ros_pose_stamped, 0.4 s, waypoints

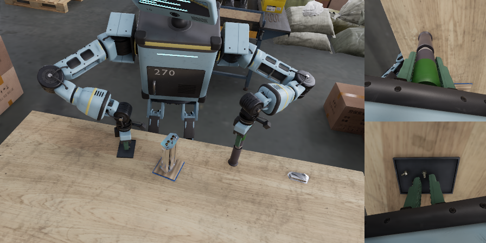R 295 -215 23, -1 0 -100, 97 23 -1, 16. L 343 300 151, 0 0 -100, 82 -58 0, 36. Base. Camera 1179 -15 1007, -74 5 -67, -1 100 8
right_pose: {position: {x: 0.2946, y: -0.2152, z: 0.0229}, orientation: {x: -0.619, y: -0.786, z: 0.004, w: 0.001}}
right_gripper: {position: 0.0164}
left_pose: {position: {x: 0.3428, y: 0.3004, z: 0.1514}, orientation: {x: -0.887, y: -0.461, z: -0.001, w: 0.001}}
left_gripper: {position: 0.0357}
base: {forward: 0.0000, left: 0.0000, turn_left: 0.000}

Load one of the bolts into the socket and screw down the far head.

right_pose: {position: {x: 0.2948, y: -0.2149, z: 0.0169}, orientation: {x: -0.619, y: -0.785, z: 0.003, w: 0.000}}
right_gripper: {position: 0.0105}
left_pose: {position: {x: 0.3430, y: 0.3001, z: 0.1514}, orientation: {x: -0.888, y: -0.460, z: -0.002, w: 0.000}}
left_gripper: {position: 0.0267}
